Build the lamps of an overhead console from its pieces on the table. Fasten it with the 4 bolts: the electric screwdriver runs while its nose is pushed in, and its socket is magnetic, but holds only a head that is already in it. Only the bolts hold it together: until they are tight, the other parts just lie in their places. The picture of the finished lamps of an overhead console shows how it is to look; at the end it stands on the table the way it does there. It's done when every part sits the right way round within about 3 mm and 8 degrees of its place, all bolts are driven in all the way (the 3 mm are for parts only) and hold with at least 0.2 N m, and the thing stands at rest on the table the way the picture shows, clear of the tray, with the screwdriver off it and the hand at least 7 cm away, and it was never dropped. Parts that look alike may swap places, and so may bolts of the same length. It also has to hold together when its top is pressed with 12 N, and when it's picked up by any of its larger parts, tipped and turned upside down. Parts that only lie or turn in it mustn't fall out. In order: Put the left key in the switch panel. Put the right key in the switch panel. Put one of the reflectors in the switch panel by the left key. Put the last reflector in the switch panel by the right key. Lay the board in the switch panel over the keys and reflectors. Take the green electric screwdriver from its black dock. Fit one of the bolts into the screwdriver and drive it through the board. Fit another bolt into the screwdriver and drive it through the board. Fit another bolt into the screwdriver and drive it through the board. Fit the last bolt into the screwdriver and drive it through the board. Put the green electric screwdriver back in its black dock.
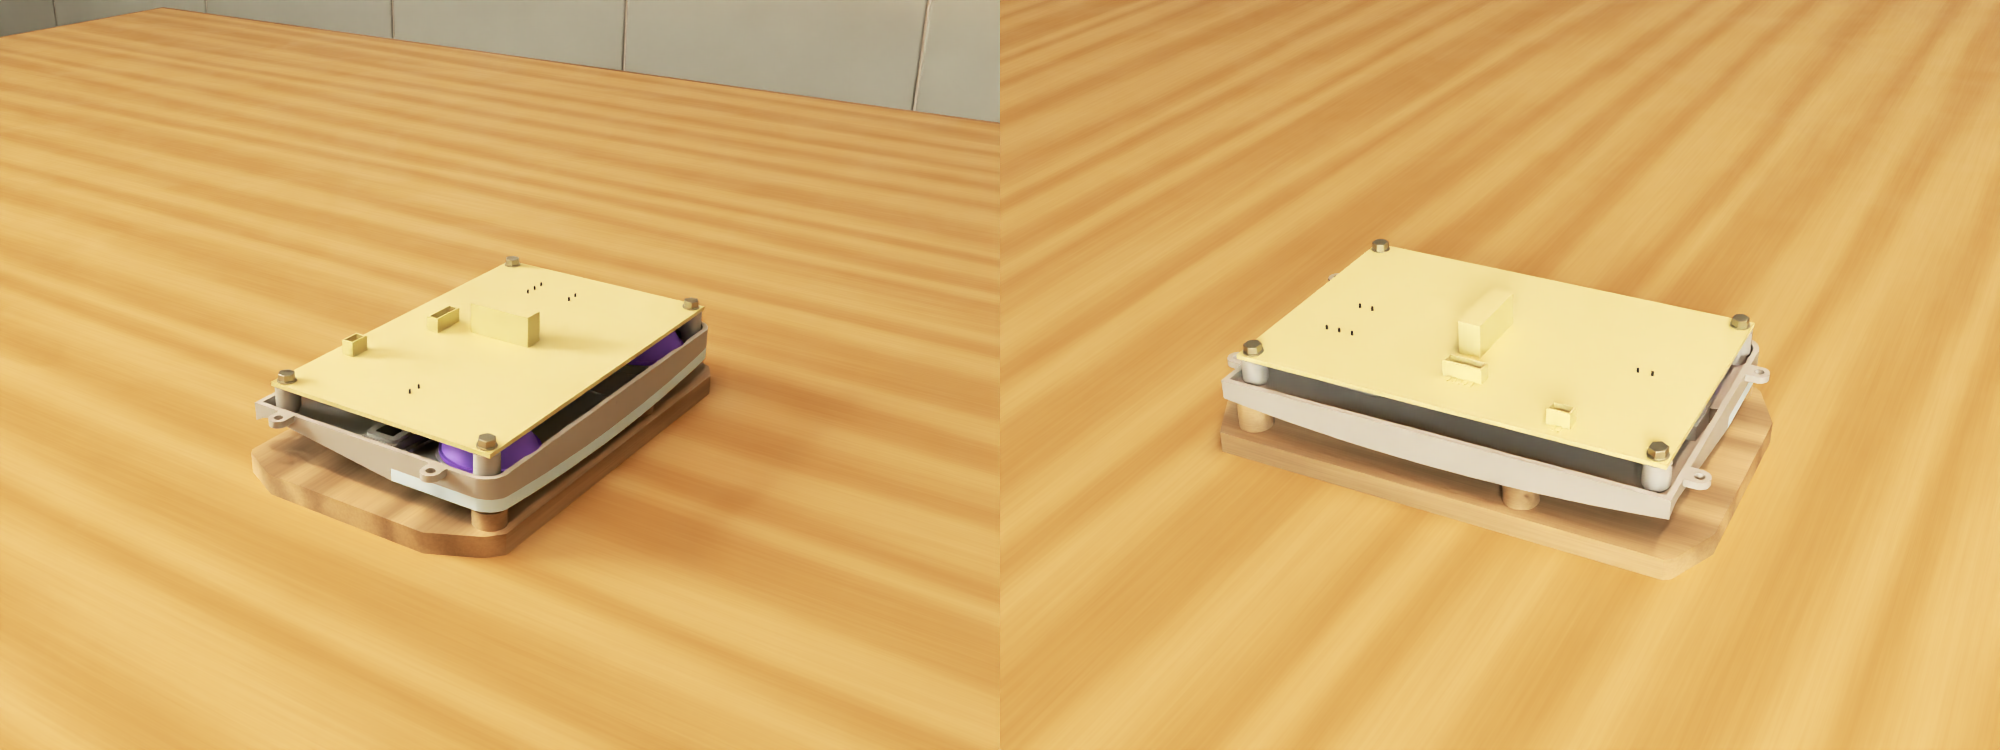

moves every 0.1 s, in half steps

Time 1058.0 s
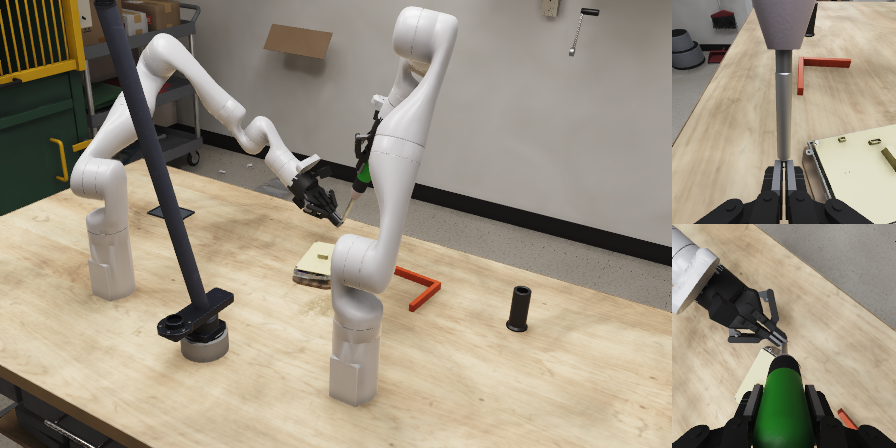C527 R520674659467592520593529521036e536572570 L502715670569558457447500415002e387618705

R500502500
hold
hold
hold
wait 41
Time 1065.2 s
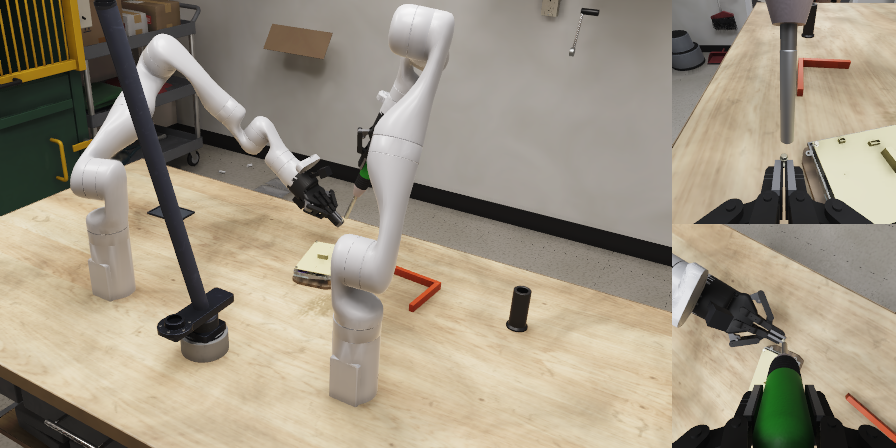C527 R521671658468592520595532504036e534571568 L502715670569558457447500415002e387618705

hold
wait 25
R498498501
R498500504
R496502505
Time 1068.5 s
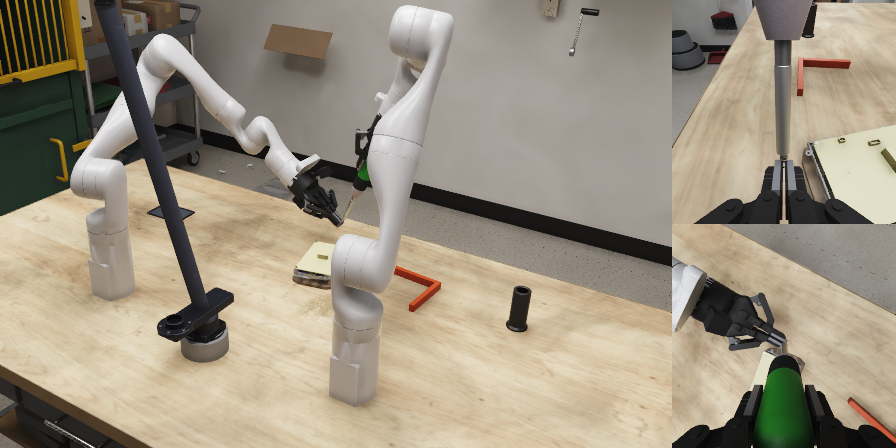C527 R520673659468592520595532504036e534572570 L502715670569558457447500415002e387618705

hold
R497502499
R500500500498504501500
R500500500493518504500 L500498500
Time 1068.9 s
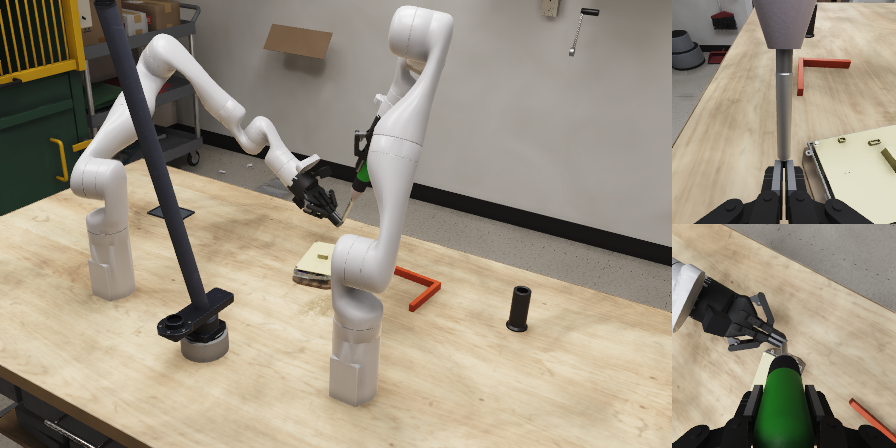C527 R519674659467592520594533503036e534572570 L502715670569558457447500415002e387618705

R502500499490530506500
R502500499488536508500
R500498500488536508500
R498498501487536506500
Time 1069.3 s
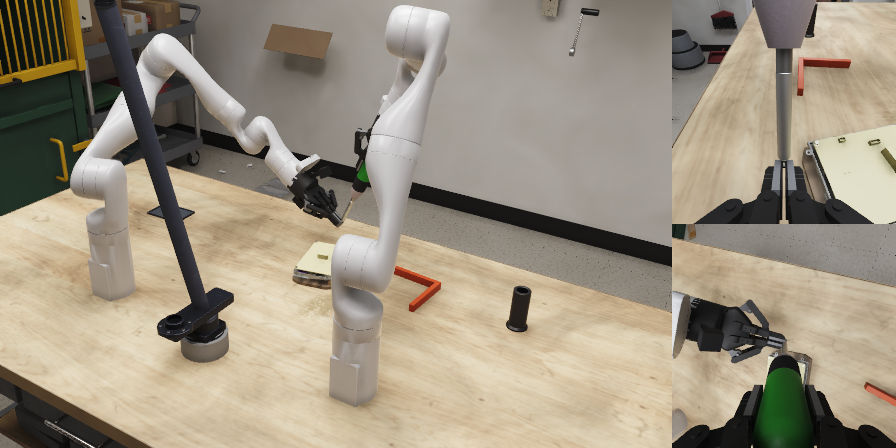C527 R520674659467592520590537477036e533572571 L502715670569558457447500415002e387618705

R497496502487536506500
R496498500488536508500
R497498499489534509500
R499500498488534508500
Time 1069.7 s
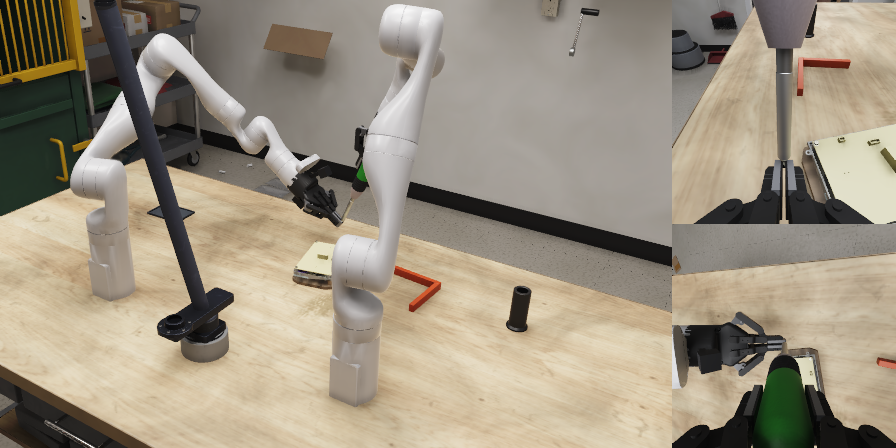C527 R519673659468592520578538450036e530571571 L502715670569558457447500415002e386618705

R499498498488534508500
R501500497488536508500
R503500501489536509500
R502500503486534509500
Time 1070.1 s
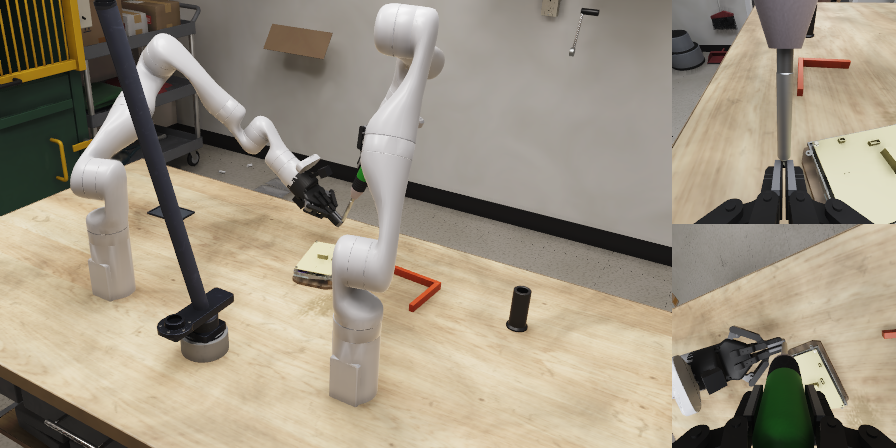C527 R519673659468592521559537428036e528571571 L502715670569558457447500415002e387618705

R500500504488534508500
R497500502488536508500
R498496501488536508500
R498496501488536508500
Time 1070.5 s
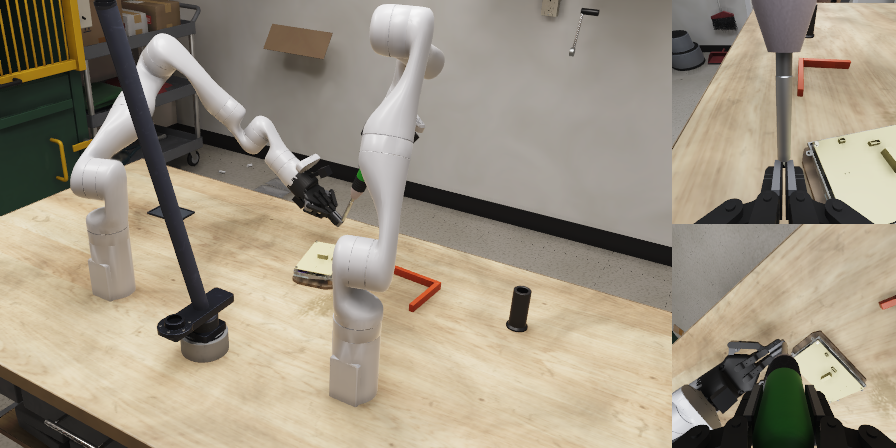C527 R519674660468592520535531412036e526571572 L502715670569558457447500415002e386618705

R497498499488536508500
R499498498489534509500
R501498497488534508500
R502498499488536508500
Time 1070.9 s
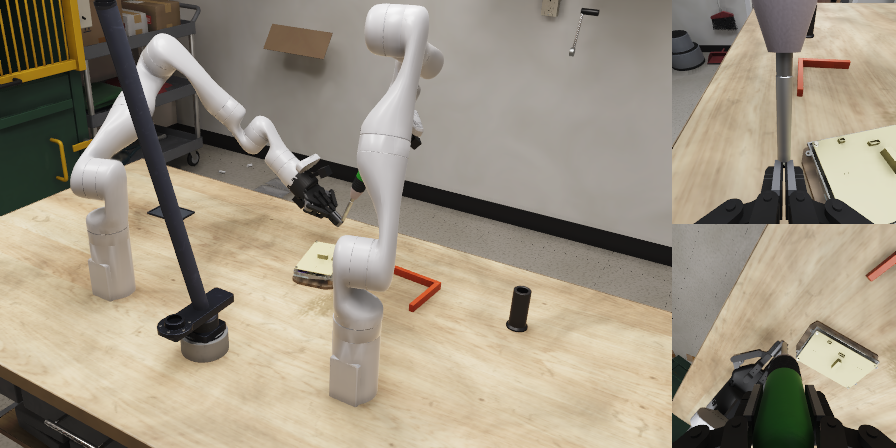C527 R519674659468592520509524403036e524571572 L502715670569558457447500415002e386618705

R502498499490528506500
R500500500497508502500
R498500501502494499500
R497500499500498500500
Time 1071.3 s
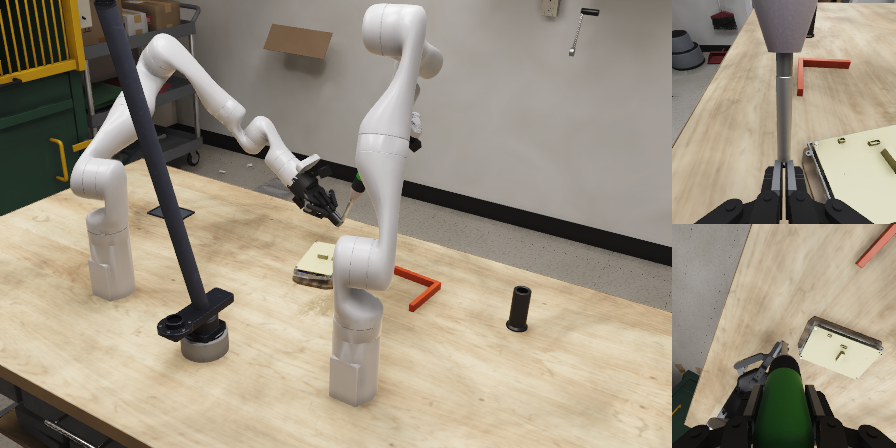C527 R519674659468592520498521402036e523571573 L502715670569558457447500415002e387618705

R500502500
R500502500502492499500
R500502500505486497500
R500500500502496499500
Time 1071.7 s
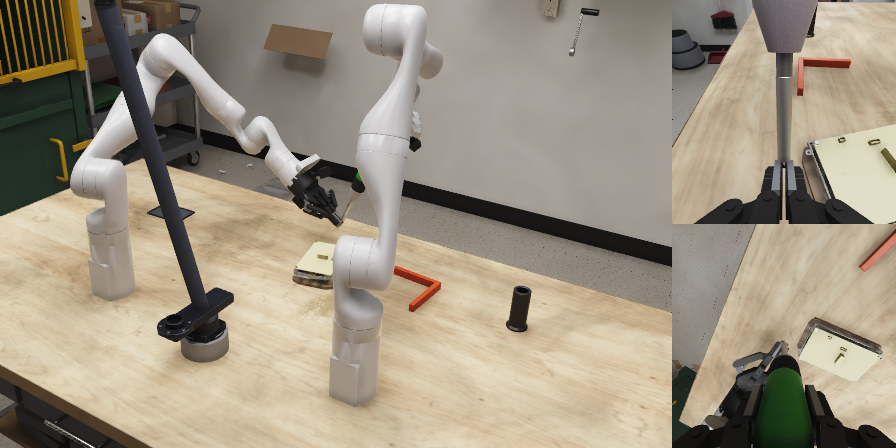C527 R519674659468592520503523403036e523571573 L502715670569558457447500415002e387618705

R500500500498506501500
hold
hold
hold
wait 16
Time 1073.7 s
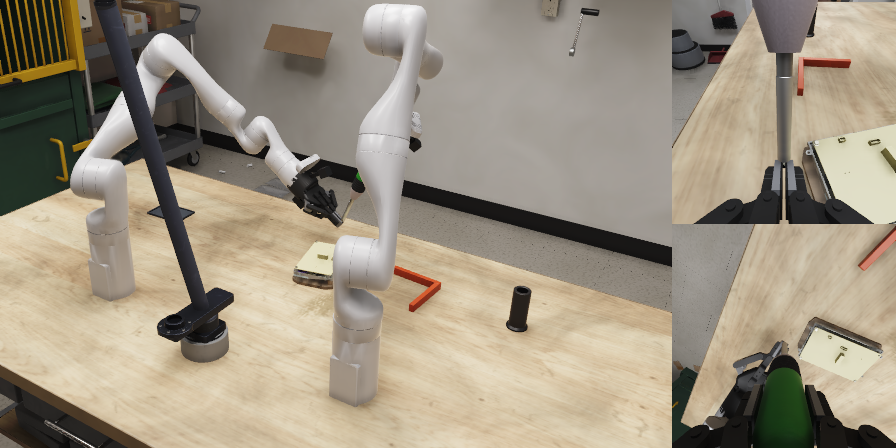C527 R519674659468592520501522402036e523571573 L502715670569558457447500415002e387618705

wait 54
L500500500499500498514
L500500500499500498508
L500500500500500500500
hold
